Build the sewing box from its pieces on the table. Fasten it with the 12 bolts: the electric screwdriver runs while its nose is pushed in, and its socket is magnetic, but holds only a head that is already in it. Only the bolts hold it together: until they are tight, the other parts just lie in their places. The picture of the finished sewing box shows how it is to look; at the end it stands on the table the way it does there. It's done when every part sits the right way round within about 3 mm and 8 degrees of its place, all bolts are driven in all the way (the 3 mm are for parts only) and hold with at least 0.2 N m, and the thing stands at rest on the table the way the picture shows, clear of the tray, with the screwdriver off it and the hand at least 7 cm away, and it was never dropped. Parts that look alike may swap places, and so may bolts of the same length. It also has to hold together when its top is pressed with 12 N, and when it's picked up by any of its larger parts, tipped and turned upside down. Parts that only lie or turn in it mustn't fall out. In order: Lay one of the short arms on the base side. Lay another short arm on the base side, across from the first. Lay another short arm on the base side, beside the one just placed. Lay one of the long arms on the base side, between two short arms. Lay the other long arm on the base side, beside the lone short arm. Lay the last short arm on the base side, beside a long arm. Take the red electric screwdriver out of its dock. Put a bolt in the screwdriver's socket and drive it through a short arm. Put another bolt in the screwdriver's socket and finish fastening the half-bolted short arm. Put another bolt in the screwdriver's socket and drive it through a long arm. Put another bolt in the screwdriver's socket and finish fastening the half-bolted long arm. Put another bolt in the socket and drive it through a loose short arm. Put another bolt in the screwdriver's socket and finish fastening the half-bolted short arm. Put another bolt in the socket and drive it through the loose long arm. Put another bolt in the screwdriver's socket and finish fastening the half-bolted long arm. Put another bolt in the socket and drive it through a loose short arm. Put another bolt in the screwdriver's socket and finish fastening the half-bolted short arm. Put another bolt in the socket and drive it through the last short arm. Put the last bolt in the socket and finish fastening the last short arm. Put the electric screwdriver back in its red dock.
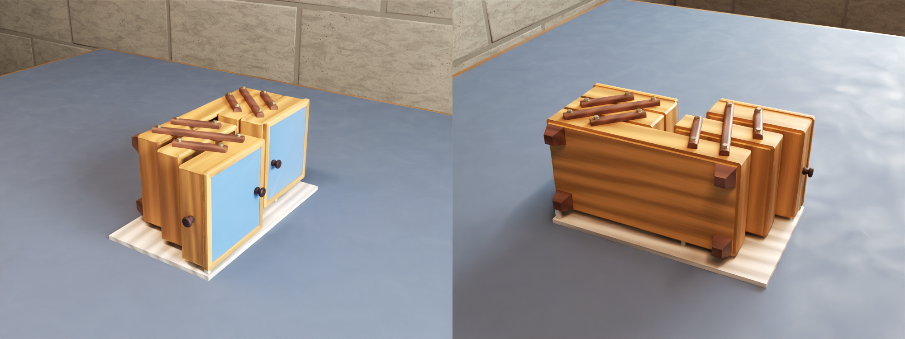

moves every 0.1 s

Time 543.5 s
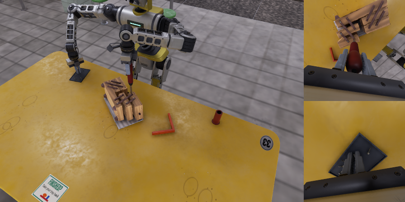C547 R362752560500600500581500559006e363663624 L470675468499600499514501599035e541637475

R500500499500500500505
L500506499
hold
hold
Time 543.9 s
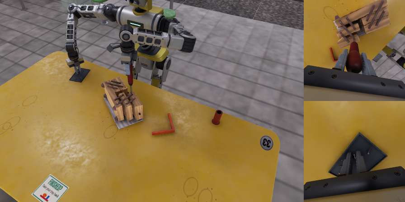C547 R362752560500600500581500559011e363663624 L470675468499600499514501599035e541637475

L500506500
R501500499
R502500497 L500506499
R503500495
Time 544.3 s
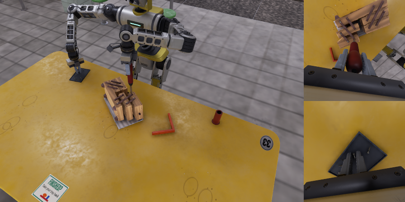C547 R363752559500600500581500559011e363664623 L470675468499600499514501599035e541637475

R503500495 L500507499
R503501496
R502501496
hold
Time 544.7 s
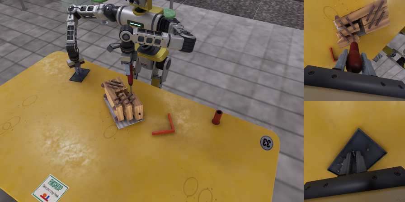C547 R364752558500600500581500559011e363665622 L470676468499600499514501599035e541637475

R501502498
L500507500
R500502499500500499488
L500507500
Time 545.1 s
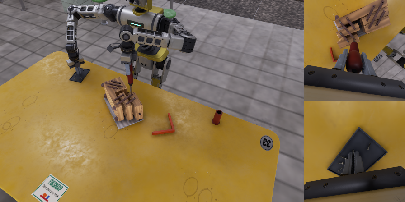C547 R364752558500600500581499559002e362665622 L470676468498600499514501599035e541637475

R500502500500500500500
R500502500
hold
hold
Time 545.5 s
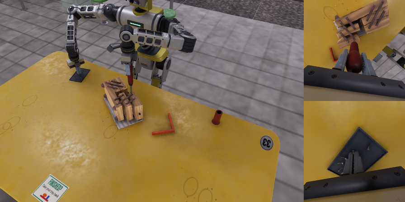C547 R364752558500600500581500559002e362665622 L470676468498600499514501599035e541637475

hold
L500507499
hold
hold
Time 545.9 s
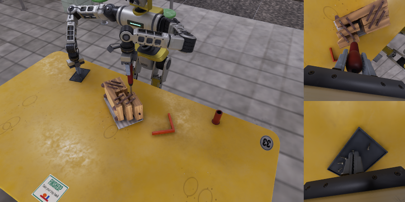C547 R364752558500600500581500559002e362665622 L470676468498600499514501599035e541637475

hold
hold
hold
hold
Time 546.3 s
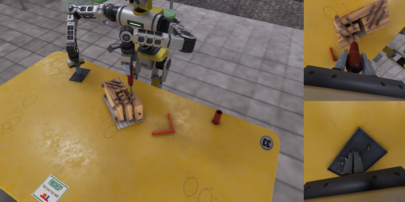C547 R364752558500600500581500559002e362665622 L470676468498600499514501599035e541637475

hold
hold
hold
hold
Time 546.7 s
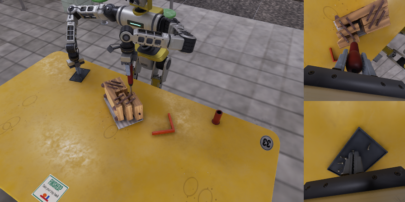C547 R364752558500600500581500559002e362665622 L470676468498600499514501599035e541637475

hold
hold
hold
hold
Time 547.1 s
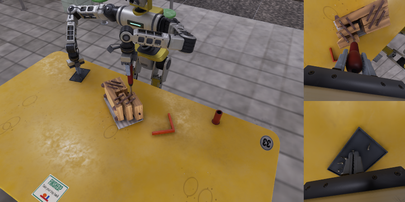C547 R364752558500600500581500559002e362665622 L470676468498600499514501599035e541638475

hold
hold
hold
hold
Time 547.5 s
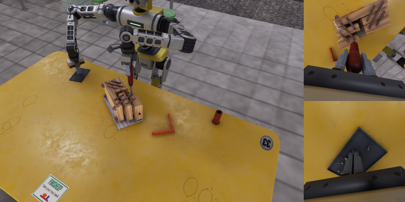C547 R364752558500600500581500559002e362665622 L470676468498600499514501599035e541638475

hold
hold
hold
hold
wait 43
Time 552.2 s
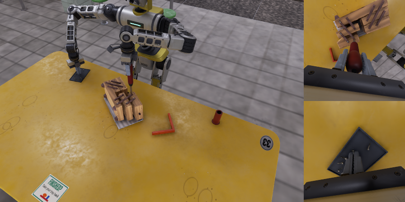C547 R364752558500600500581500559002e362665622 L470676468498600499514501599035e541638475

hold
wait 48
R500501500
R500498500 L500504500
R501493500 L500503500
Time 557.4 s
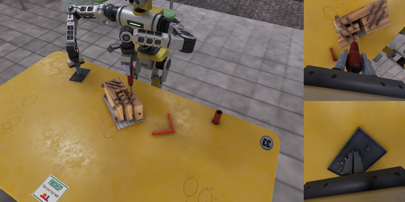C547 R364752558500600500581500559002e362665622 L470676468498600499514501599035e541638475

R501486499500499500500 L500500500
R502482498499495499500 L500497500
R505482496496489497500 L500493500
R509485495494483495500 L500489501
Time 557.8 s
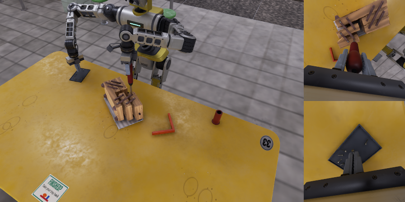C547 R365745556503600496573500568002e363662625 L470674468499600500514501599035e541637475

R513488493492478494500 L498482504
R516491492491474493500 L493482509
R518493492491472493500 L487483518
R518493492490471493500 L480486526
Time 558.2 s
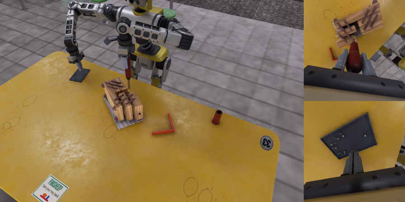C547 R373741553516598487542505590002e364660627 L466667473498600499514501599035e538633475

R518492492490471493500 L474488532
R517493492490472493500 L470491535
R517494492489473493500 L470492536e469486506
R516493492487473494500 L471492537
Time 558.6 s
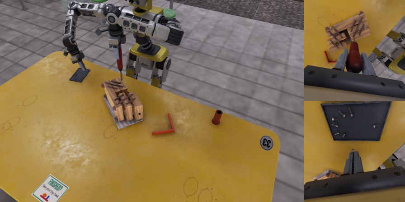C547 R380738549532593482504518598002e364660627 L454664488499600499514501599035e525628477

R516492492485474496500 L470492538
R516492492483475497500 L469491538
R516493492482476497500 L470491538
R517493493481476497500 L471490538
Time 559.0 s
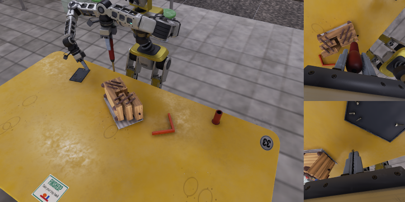C547 R387734546545586474471542586002e364660627 L441660505499600499514501599035e511623482

R518492493481476497500 L471490537
R518491492480476498500 L472490536
R517492492479477498500 L472491535
R517492493478478499500 L474493534
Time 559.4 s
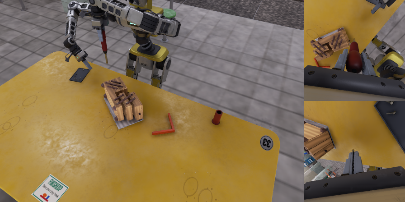C547 R394731543557575467447565555002e364660627 L429657520498600499514501599035e496619491

R516491493477479500500 L477495530
R516490492476480500500 L483498523
R516490491476481500500 L490500513500500500500
R517491491475481501500 L495501506
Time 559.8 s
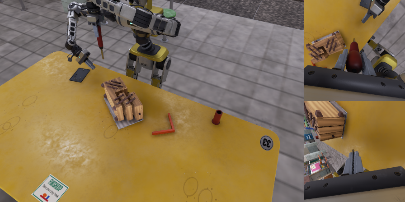C547 R401726539568563461437576513002e364661626 L423656529499600499514501599035e487618499

R517492491475482501500
R517491492475483501500
R516491492474484501500
R515490492473486502500
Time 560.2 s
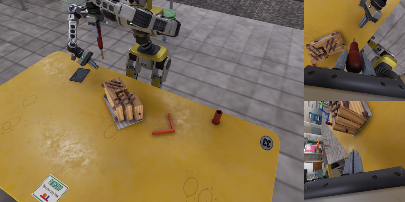C547 R408723535577548458438572469002e363665624 L422656529498600499514501599035e487618499

R515491492472488503500
R516491493471490503500e499503496
R516490493471491503500
R515489492470492503500
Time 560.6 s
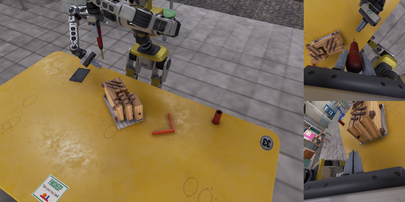C547 R415718532581533452442548434002e363667623 L422656529498600499514501599035e487618499

R516490493470492503500
R515490494471492504500
R514490494472492504500
R512492495476493503500
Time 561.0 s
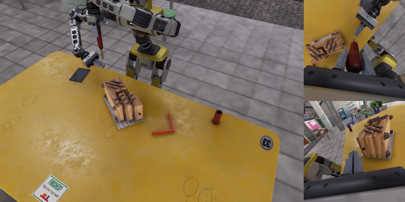C547 R421714529586517452449513415002e363672620 L422656529498600499514501599035e487618499

R509495497483495502500
R505497498489497501500
hold
R501499500
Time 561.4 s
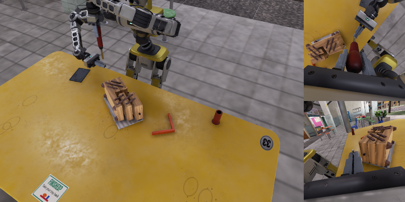C547 R423713529588511453453500412002e364675619 L422656529498600499514501599035e487618499

hold
hold
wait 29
L500502501
L500505501
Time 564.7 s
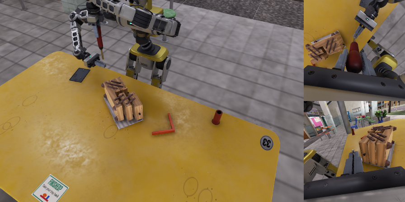C547 R423713529588511453453501412002e364675619 L422657529498600499514501599035e487618499

L501510501
L501515502
L501517502
L500515500
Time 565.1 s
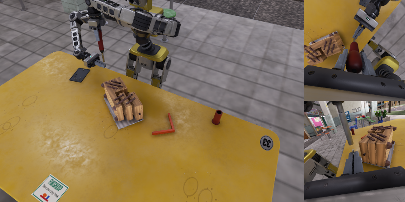C547 R423713529587511453453501412002e364675619 L423664530498600499514501599034e487620497

L500511500
L500508500
L500506501
L501505500
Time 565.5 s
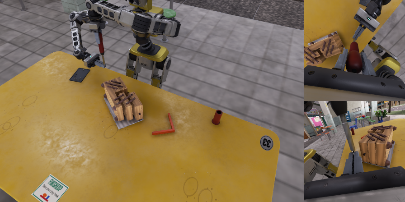C547 R423713529587512453453501412002e364675619 L422667530498600499514501599034e487622496

L501506500
L501508500
L500508500
L500507500
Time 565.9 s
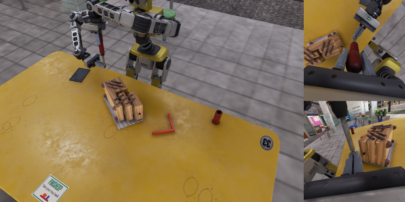C547 R423714529587513453452501412001e364675619 L423669530498600500514501599034e487623495

L500506500e500500500
L500506501
L500504501
L500502500
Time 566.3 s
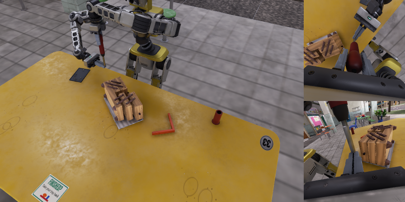C547 R423713529587512453452500412002e364675619 L423670530499600499514501599034e487623496

L500500500
L500498500
L500498501
L500498500
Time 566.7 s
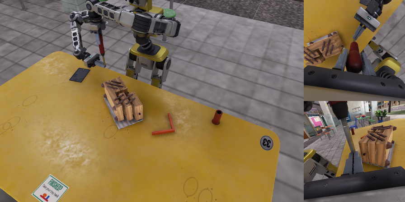C547 R423713529587512453453500412001e364675619 L423669530499600499514501599034e487622496

hold
hold
hold
hold
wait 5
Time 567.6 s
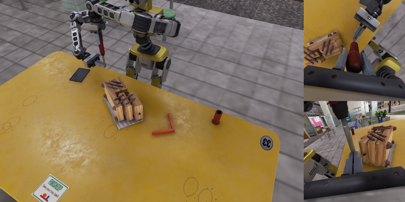C547 R423713529587511453453501412001e364675619 L423669529499600499514501599034e487622496

hold
hold
hold
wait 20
R500500500500500500514
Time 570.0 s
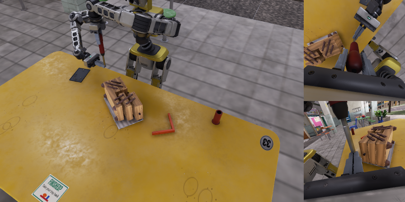C547 R423713529587511453453501412001e364675619 L423669529499600499514501599034e487622496

R500500500500500500513
hold
hold
hold
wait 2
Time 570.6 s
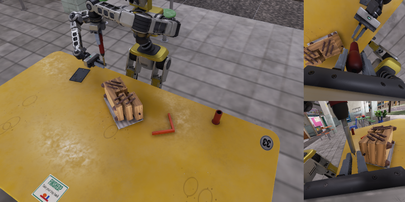C547 R423713529587511453453501412014e364675619 L423669529498600499514501599034e487622496

R498500501 L500497501
R495500503 L500496501
R489501506501500501500 L500492500
R483503508504501502500 L500489499
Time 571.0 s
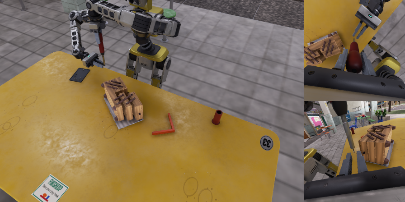C547 R420713531587513453452501412014e363674620 L423667529498600499514501599034e487622496

R478506508510502503500 L502488493
R474509507517504505500 L506491483
R473511506522505507500 L511494471
R473513505526506508500 L515498461
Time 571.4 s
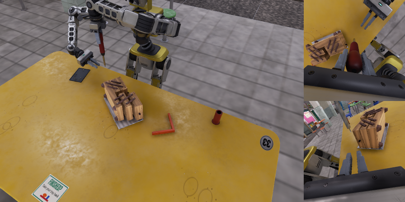C547 R409717533583532454446520418014e363667623 L426664521498600499514501599034e491621493

R473513504527507508500 L517501455
R473512505527509509500 L518502454
R472512505526511509500 L518502454
R473512505525512510500 L518501455
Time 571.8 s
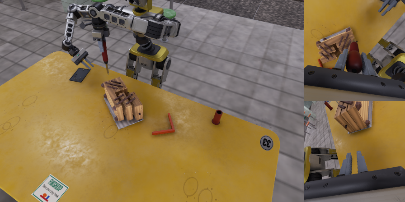C547 R397723536571559461432541439014e363664624 L433665501498600499514501599034e502624485

R472512506524514510500 L517501455
R471512506523515511500 L517501455
R471512507522516512500 L517501454
R472512506521517512500 L517501453
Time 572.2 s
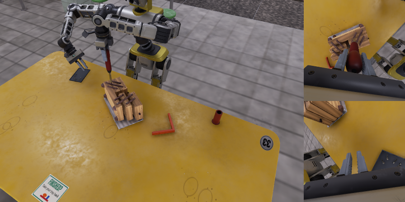C547 R385728538551581471415543470014e363662623 L441666481499600500514501599034e511628480

R472511506520518512500 L517501454
R472511507519518513494 L518500455
R472510507517519514500 L516501459
R472510507516520515500 L514504466
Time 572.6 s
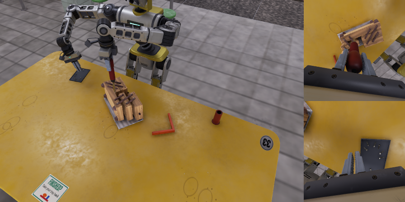C547 R373732541528595484404529506006e362663621 L448667463499600500514500599034e516630478

R471509506514521515500 L509505477
R471510506513521516500 L505504487
R475511505511518514500 L501502495
R482512504508513511500
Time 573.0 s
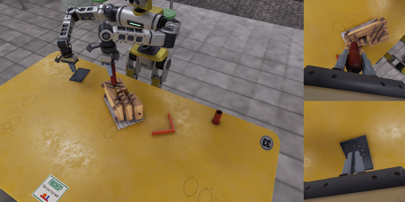C547 R361737543504600497407505536006e361666616 L450669458499600500514501599034e518632477

R489511503505508506500
R495509502503504503500 L500499501
R499506501
hold
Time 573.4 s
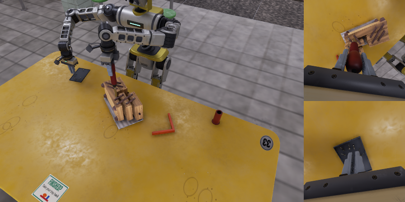C547 R359740544500600501409500541006e361668614 L450669458499600499514501599034e518632477

hold
hold
hold
hold
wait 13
